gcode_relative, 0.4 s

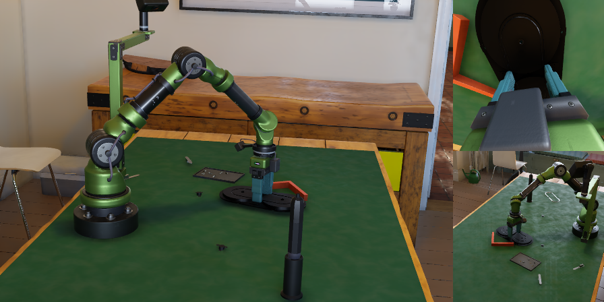R 398 257 786, 0 -1 -100, -34 -94 0, 65. Camera 495 -1532 1449, -11 95 -29, 99 12 3

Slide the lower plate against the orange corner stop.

G91 G1 X-0.7 Y0.7 Z-4.6 A-0.3 B0.6 C0.0 S63.1
